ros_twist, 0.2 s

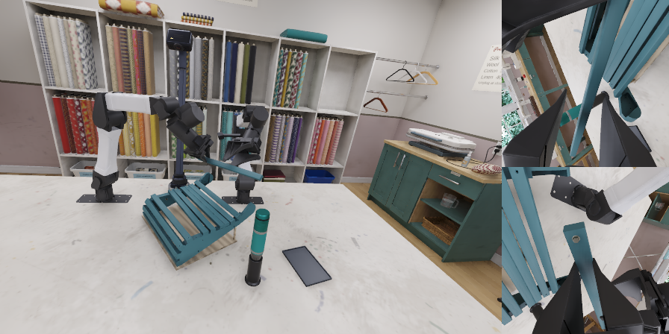R 159 122 244, -18 67 -72, -54 54 65, 18. L 226 202 256, 67 -41 -62, -38 53 -76, 44. Camera 990 135 556, -91 18 -37, 15 98 11

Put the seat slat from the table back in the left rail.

right_twist: {linear: {x: 0.003, y: 0.006, z: 0.001}, angular: {x: 0.01, y: 0.00, z: -0.01}}
right_gripper: {position: 0.008}
left_twist: {linear: {x: -0.010, y: 0.014, z: 0.004}, angular: {x: 0.00, y: 0.02, z: 0.05}}
left_gripper: {position: 0.044}
